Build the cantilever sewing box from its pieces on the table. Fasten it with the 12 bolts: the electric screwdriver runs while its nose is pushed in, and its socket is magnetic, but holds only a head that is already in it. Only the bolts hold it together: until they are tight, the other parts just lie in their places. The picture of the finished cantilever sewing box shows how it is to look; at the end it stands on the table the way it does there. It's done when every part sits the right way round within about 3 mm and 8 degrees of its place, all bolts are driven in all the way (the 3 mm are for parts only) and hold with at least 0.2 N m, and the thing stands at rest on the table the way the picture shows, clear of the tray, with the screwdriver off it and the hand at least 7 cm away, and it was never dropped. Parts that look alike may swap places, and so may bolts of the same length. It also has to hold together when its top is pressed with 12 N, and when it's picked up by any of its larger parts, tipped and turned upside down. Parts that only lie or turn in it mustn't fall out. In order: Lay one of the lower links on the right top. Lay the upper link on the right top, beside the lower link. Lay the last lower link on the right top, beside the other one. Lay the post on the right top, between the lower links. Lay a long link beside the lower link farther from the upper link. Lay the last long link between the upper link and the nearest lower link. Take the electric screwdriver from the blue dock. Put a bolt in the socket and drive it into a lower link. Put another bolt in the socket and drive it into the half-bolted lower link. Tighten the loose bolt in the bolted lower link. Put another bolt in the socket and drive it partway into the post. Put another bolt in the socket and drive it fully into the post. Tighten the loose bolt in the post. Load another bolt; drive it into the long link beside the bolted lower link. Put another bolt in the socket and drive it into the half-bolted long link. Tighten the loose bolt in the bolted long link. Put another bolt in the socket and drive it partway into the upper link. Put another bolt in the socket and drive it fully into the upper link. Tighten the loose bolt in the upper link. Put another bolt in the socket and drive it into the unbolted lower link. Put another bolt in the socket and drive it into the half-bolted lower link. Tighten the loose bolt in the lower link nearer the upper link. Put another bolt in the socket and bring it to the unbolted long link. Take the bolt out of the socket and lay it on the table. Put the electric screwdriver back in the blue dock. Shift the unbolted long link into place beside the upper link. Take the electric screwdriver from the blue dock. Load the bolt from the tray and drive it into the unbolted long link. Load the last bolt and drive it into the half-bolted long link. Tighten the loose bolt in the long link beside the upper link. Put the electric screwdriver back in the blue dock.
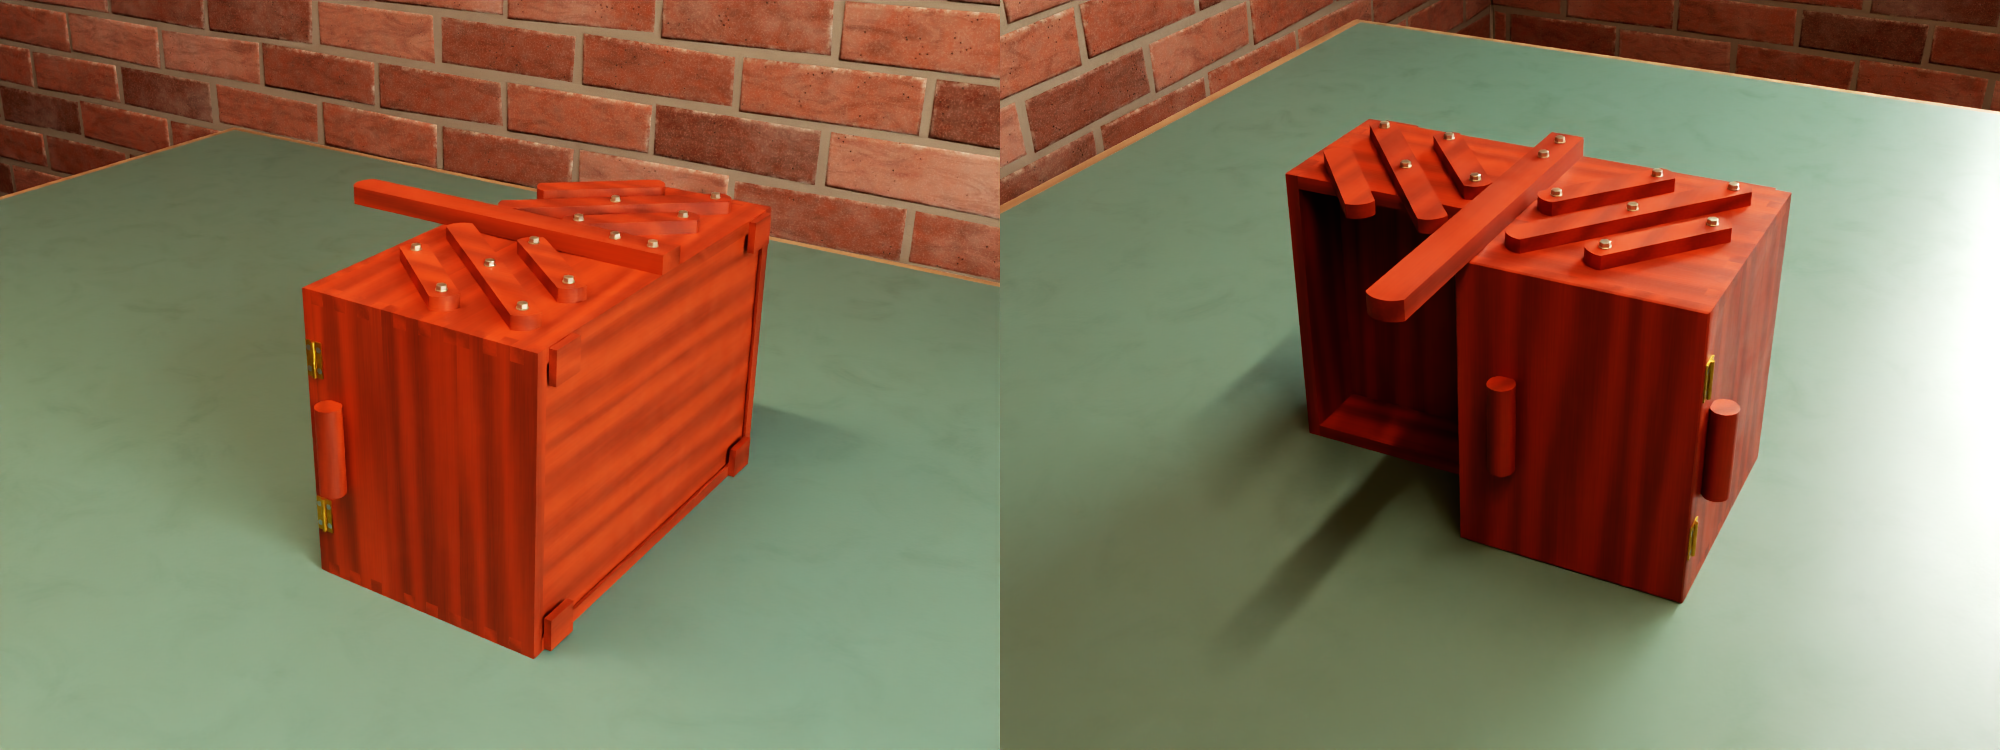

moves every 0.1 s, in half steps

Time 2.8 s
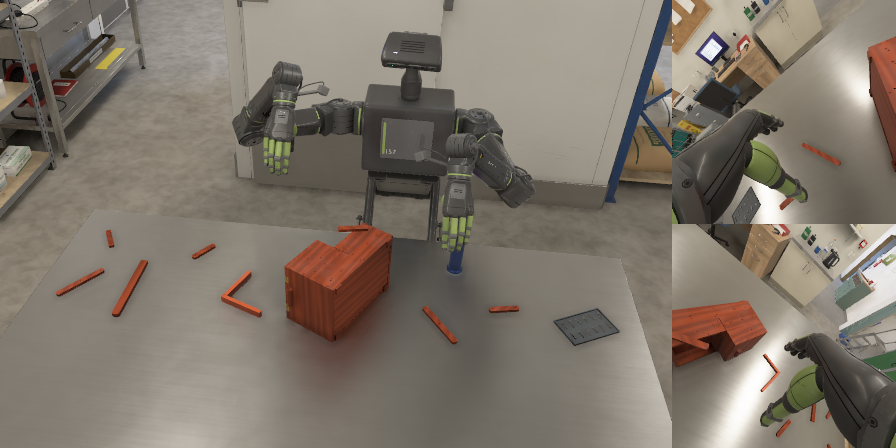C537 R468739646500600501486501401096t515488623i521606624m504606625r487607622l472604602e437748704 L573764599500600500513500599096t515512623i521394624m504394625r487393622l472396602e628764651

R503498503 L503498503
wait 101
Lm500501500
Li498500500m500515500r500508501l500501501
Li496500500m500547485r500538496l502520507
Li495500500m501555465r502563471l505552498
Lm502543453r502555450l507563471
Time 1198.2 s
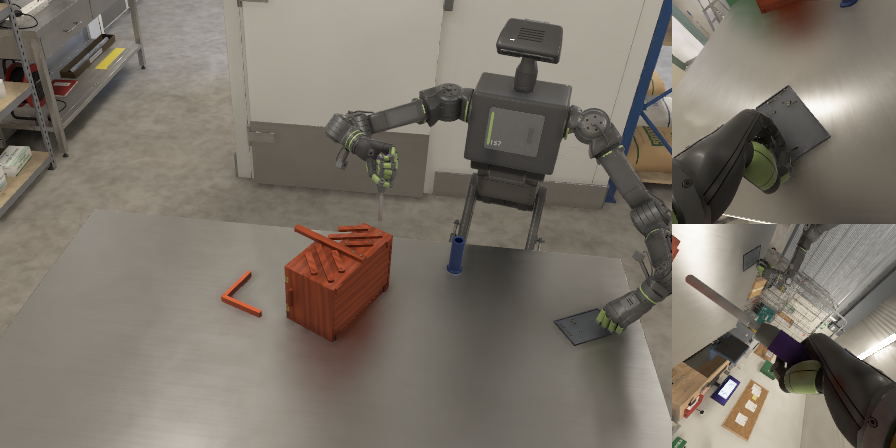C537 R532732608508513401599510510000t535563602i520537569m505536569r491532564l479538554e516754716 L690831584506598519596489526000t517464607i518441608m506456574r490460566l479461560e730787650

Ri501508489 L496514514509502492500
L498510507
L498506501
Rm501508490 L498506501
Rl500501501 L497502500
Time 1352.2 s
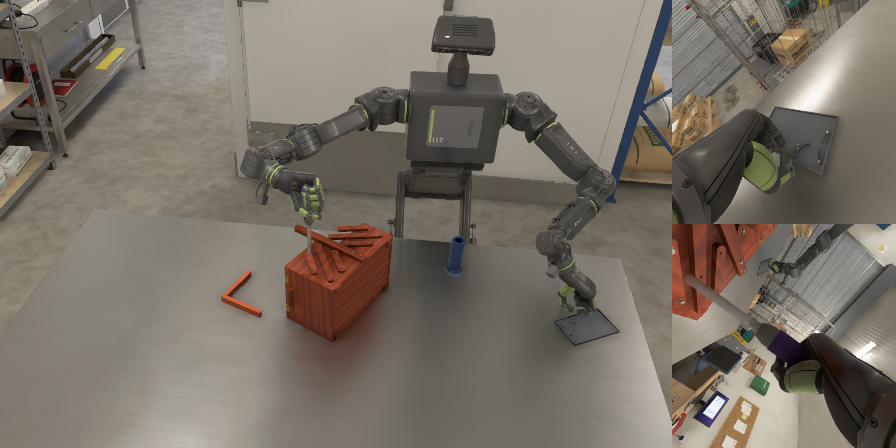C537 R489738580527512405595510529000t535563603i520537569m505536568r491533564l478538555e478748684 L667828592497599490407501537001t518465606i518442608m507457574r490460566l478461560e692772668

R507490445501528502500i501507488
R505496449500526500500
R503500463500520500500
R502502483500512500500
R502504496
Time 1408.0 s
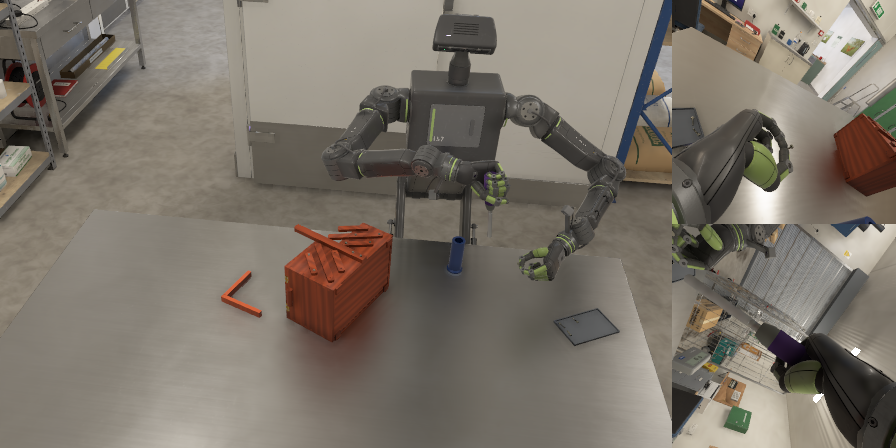C537 R606732590546512412589494546000t535563603i520537569m505536568r491533563l478537555e504751663 L627803611405531502501497600000t518459606i520447607m506455563r490457556l478458551e712781699

R579530507502482493500m500508491 L461486496505486540500
R552562506503474487500 L461486496505486540500
R525572505503476487500 L466482497504488533500
R509560505502482490500m501508491 L470478499503490523500
R502534506499490496500 L480478501501494514500i502511492
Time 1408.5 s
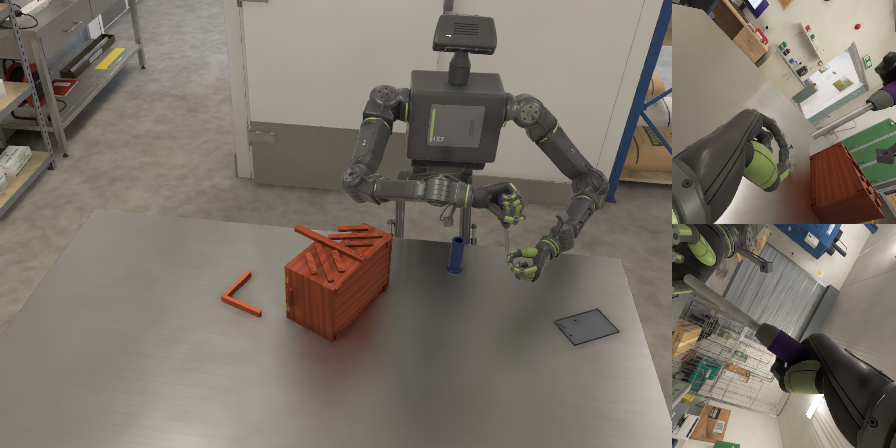C537 R618748591563508422578486561000t535563603i520537569m506536568r491533563l478537555e518768662 L618798609400503492491491599000t518459606i520447607m506455563r490457556l478458551e703794702

R501518504500496500500 L490482500
R500506503 L496488501i502511492
R500504503 L497490500
Rm500508491
L497496503
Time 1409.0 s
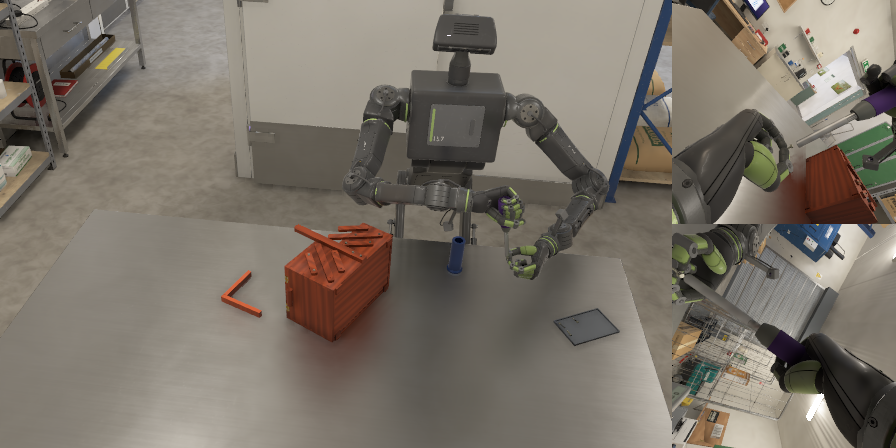C537 R618750592563508423577486562000t535563603i520537569m506536568r491533563l478537555e520771663 L617796609400501491491491599000t518460606i519447607m506455563r490457556l478458551e703794701

hold
R497496503
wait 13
Rm499508491
hold
hold
Rm500508491
hold
hold
hold
hold
Ri502508489 Lt501490494
hold
hold
hold
Rm501508491
hold
hold
hold
hold
Ri501507489
hold
hold
Rm500508491
hold
hold
hold
hold
hold
Li503511491
Rm499508492
L497494503499502498500
L498490504493502498500t501490495
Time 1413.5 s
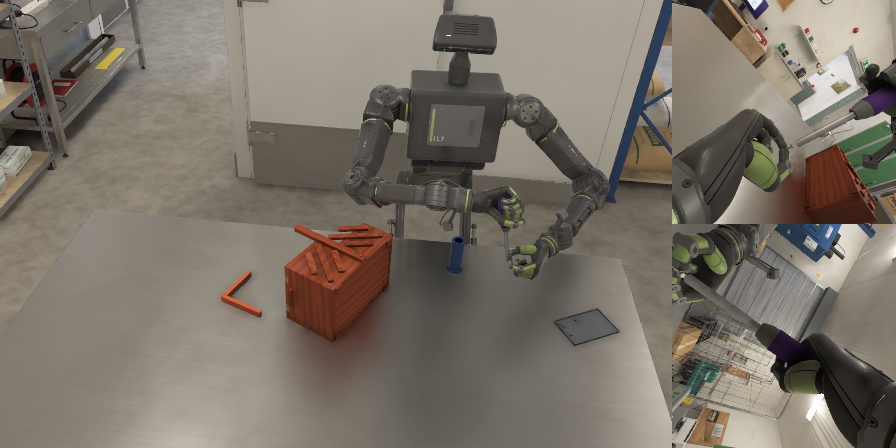C537 R618750592563508423577486562000t535563603i520537569m505536568r491533563l478537555e519771663 L617795609400501492492492599000t518460605i519447607m506455563r490457556l478458551e703793701

L498488504492502496500
Rm500508491 L497490503
L498490501
L497496503t501489493i502510494
L497496503
